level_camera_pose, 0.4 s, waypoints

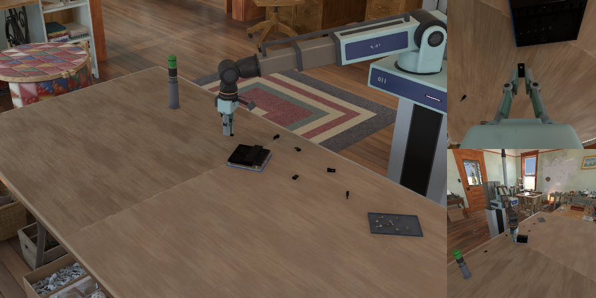R 9 967 1797, -1 100 1, -44 0 -90, 12. Base. Camera 1040, 0 50 86, 100 1 0
R502742699499600501456500410012 B500500500

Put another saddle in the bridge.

R508746678499600501463500407009
